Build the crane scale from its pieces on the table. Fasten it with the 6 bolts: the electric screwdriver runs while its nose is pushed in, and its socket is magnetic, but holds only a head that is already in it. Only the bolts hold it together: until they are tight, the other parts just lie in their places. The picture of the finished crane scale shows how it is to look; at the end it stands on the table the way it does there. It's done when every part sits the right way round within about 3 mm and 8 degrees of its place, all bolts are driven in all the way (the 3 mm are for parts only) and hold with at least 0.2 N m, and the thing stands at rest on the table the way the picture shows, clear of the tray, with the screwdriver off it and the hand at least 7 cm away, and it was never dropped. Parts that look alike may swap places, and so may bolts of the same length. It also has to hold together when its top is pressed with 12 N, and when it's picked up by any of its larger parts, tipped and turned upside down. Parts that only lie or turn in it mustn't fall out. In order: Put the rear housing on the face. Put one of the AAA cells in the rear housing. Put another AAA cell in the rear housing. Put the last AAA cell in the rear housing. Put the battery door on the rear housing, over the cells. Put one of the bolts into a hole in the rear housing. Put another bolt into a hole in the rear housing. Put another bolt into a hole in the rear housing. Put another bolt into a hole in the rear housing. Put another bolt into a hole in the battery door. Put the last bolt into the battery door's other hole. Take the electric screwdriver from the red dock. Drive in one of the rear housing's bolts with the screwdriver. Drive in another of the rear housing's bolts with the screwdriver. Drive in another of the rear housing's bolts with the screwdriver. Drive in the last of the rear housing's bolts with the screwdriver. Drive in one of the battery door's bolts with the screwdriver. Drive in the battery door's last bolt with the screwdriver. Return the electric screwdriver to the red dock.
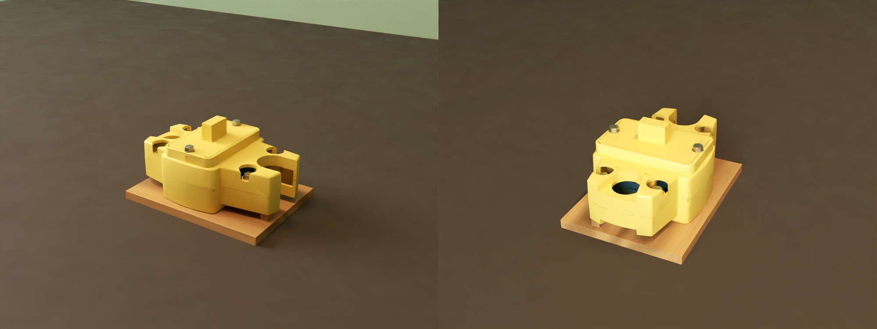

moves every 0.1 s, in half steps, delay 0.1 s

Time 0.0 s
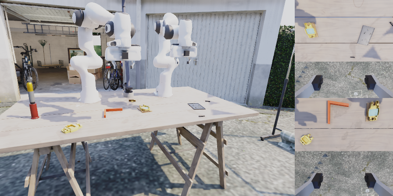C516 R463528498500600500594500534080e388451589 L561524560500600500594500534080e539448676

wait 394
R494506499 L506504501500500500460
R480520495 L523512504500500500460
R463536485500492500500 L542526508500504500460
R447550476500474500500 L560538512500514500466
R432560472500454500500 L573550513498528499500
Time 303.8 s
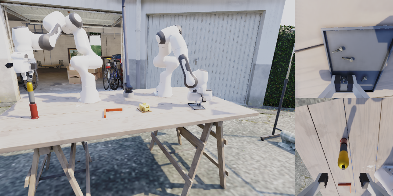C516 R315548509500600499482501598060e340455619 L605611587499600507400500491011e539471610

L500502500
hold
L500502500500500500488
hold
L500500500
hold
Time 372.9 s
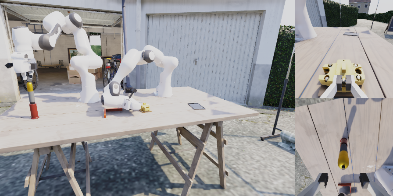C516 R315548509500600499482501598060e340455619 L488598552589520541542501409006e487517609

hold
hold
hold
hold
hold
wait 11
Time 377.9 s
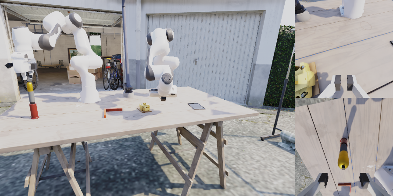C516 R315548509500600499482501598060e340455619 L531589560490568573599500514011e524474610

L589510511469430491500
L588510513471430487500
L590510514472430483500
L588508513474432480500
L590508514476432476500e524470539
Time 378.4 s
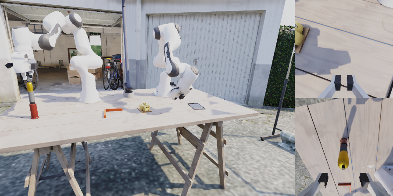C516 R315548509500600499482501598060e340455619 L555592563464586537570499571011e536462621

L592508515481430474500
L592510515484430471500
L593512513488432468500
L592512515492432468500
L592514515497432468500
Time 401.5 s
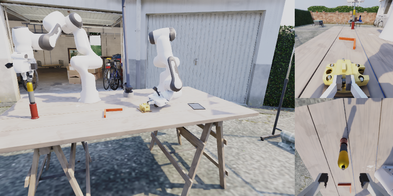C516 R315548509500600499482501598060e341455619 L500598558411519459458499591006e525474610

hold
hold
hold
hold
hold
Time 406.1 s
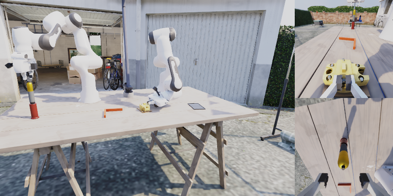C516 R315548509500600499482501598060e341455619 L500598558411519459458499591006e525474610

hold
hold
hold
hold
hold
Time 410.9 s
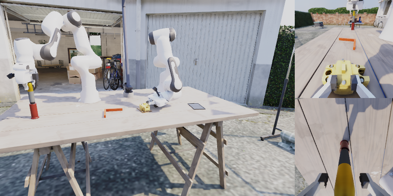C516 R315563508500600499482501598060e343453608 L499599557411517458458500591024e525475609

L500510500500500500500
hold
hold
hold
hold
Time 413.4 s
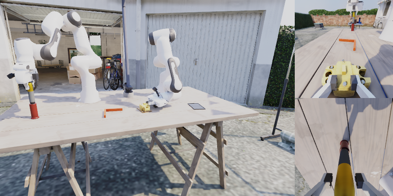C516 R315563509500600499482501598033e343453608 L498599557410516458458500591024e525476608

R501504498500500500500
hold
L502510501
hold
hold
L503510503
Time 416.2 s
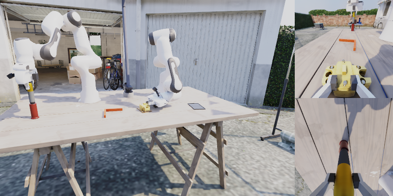C516 R315563509499600501482499598031e343453608 L498599557410516458458500591024e525476608

hold
hold
hold
hold
hold
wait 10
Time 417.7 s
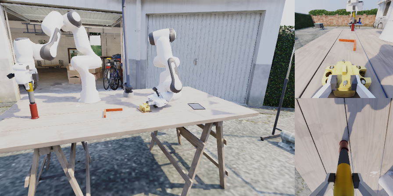C516 R315563509499600501482499598031e343453608 L498599557410516458458500591024e525476608

hold
hold
hold
hold
hold
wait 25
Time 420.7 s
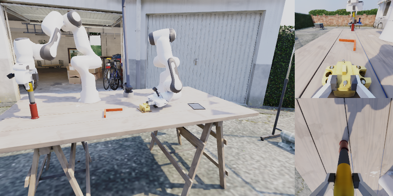C516 R315563509499600501482499598031e343453608 L498599557410516458458500591024e525476608

hold
hold
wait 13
R502496501
R502480501
R500454500
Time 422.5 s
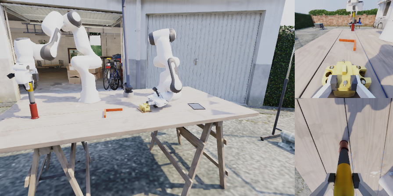C516 R316562509499600500482500598031e343453610 L498599557410516458458500591024e525476608

R498424499
R498406499
R498392499
R515398500
R557424504
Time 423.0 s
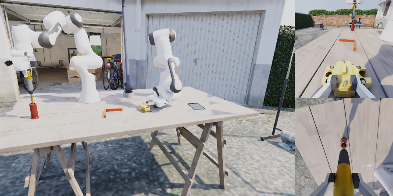C516 R316539509500600499482501598031e341455622 L498599557410516458458500591024e525476608

R596458510e496510538
R612482513
R614492514
R616494515
R613496516
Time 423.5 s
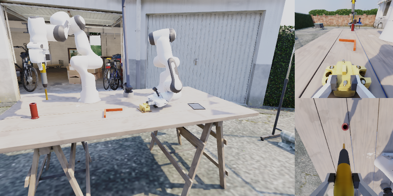C516 R344533512499600499482501598031e341457630 L498599557410516458458500591024e525476608

R613498518
R612498519
R615496521
R615496521e497498492
R616500524
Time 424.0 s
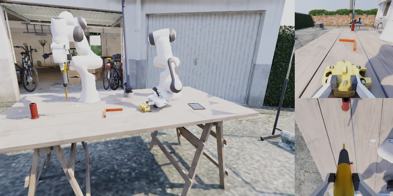C516 R373533517499600499483500598031e342457631 L498599557410516458458500591024e525476608

R615502527
R612502533
R612502535
R613502537
R614504540
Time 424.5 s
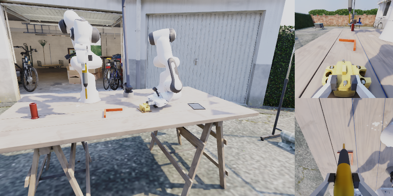C516 R403534525499600499483500598031e344455626 L498599557410516458458500591024e525476608

R612502539
R612502539
R611502541
R610504543
R609506545501500498500
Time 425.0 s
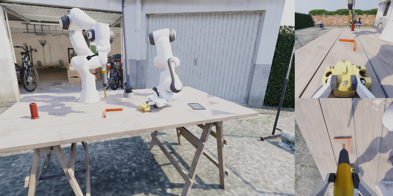C516 R431536535499600500483500598031e351451619 L498599557410516458458500591024e525476608

R608508548
R608506548
R607506550
R607506550
R606506552
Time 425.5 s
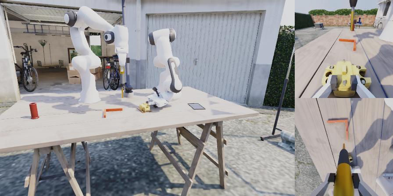C516 R459538548499600500483500599031e365448611 L498599557410516458458500591024e525476608

R606510552
R600516551
R590524549
R572530541
R543536526
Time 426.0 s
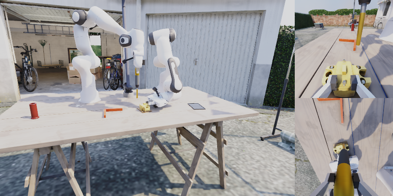C516 R483543561499600500483500599031e381448605 L498599557410516458458500591024e525476608

R519534511
R505528502
R502516501
R502506501
hold
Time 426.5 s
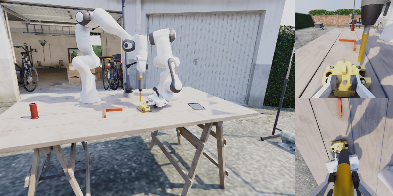C516 R485550562500600500483500598031e385448603 L498599557410516458458500591024e525476608

hold
hold
hold
hold
hold
hold
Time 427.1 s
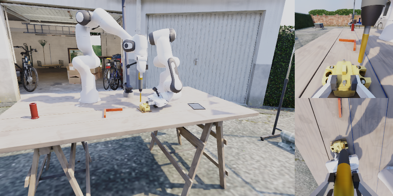C516 R485550562500600500483500598031e385448603 L498599557410516458458500591024e525476608

hold
hold
hold
hold
hold
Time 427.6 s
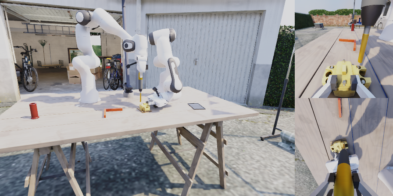C516 R485550562500600500483500598031e385448603 L498599557410516458458500591024e525476608

hold
hold
hold
hold
hold
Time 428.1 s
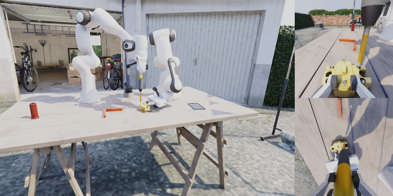C516 R485550562500600500483500598031e385448603 L498599557410516458458500591024e525476608

hold
hold
hold
hold
hold
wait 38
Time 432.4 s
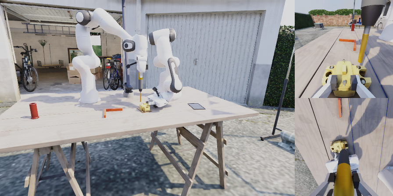C516 R485550562500600500483500598031e385448603 L498599557410516458458500591024e525476608

hold
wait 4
R500502500
R501508498
R499514497
R499514497
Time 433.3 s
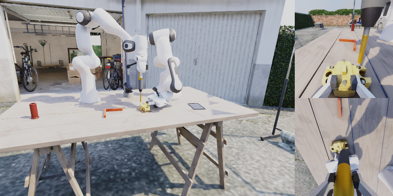C516 R485551562500600500483500598031e386448602 L498599557410516458458500591024e525476608

R499512497
R500510500
R500508500
R500506500
R500504500
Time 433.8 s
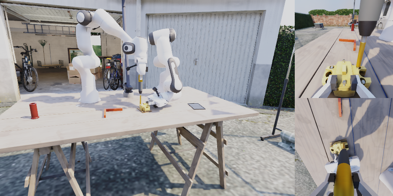C516 R485554562500600500483500598031e387449602 L498599557410516458458500591024e525476608

hold
R502502501
hold
R501500503
R499500502500500500500
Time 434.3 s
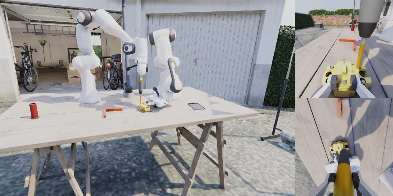C516 R485554562500600500483500598031e388449602 L498599557410516458458500591024e525476608

hold
hold
hold
hold
hold
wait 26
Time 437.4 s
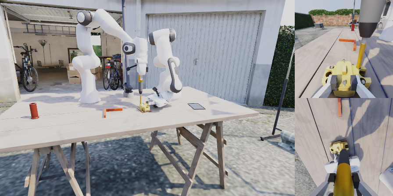C516 R485554562500600500483500598031e387449602 L498599557410516458458500591024e525476608

hold
hold
hold
hold
hold
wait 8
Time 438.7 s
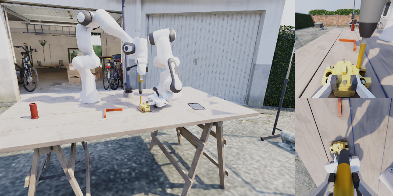C516 R485554562500600500483500598031e387449602 L498599557410516458458500591024e525476608

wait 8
R500502500
hold
R500504500
R500506500
hold
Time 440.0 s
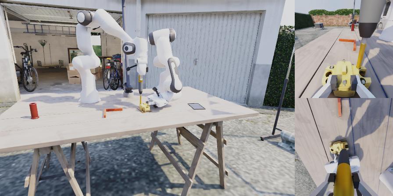C516 R485555562500600500483500598031e388449602 L498599557410516458458500591024e525476608

R500506500
hold
R500508500
hold
hold
hold
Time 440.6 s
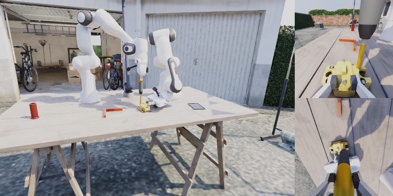C516 R486555562500600500483500598031e388449601 L498599557410516458458500591024e525476608

hold
hold
hold
hold
hold
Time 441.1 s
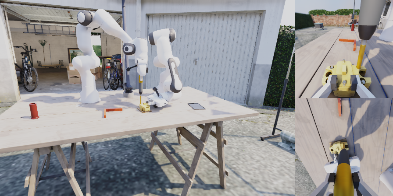C516 R486555562500600500483500598031e388449601 L498599557410516458458500591024e525476608

hold
hold
hold
hold
hold
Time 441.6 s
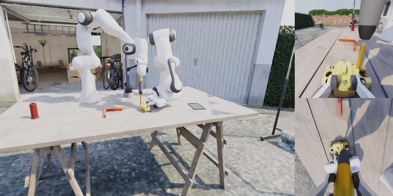C516 R486555562500600500483500598031e388449601 L498599557410516458458500591024e525476608

hold
hold
hold
hold
hold
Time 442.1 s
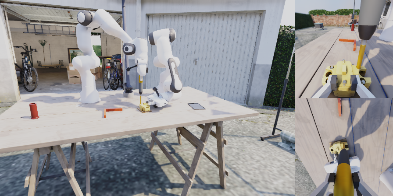C516 R486555562500600500483500598031e388449601 L498599557410516458458500591024e525476608

hold
hold
hold
hold
hold
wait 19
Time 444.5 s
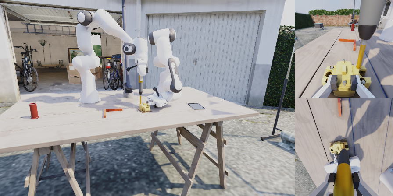C516 R486555562500600500483500598031e388449601 L498599557410516458458500591024e525476608

hold
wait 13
R500506500
R500508500
R500508500
R499508502
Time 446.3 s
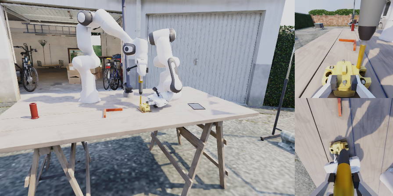C516 R486556562500600500483499598031e388449601 L498599557410516458458500591024e525476608

hold
hold
R498508499
hold
R500508500
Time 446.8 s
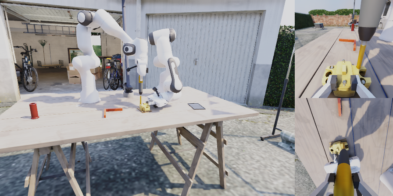C516 R486556562500600500483500598031e388449601 L498599557410516458458500591024e525476608

hold
R499508502
hold
hold
R498506499
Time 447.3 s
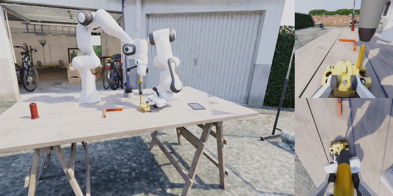C516 R486556562500600500483500598031e389449601 L498599557410516458458500591024e525476608

hold
hold
R500508500
hold
R500508500
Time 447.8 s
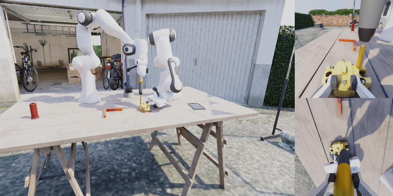C516 R486556562500600500483500598031e389449601 L498599557410516458458500591024e525476608

hold
hold
R497508501
R498508499
hold
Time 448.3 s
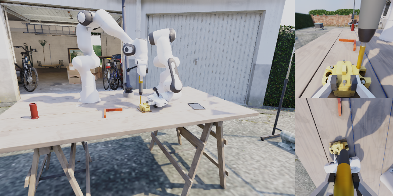C516 R485557562500600500483500598031e389449601 L498599557410516458458500591024e525476608

R500508500
hold
hold
R500508500
hold
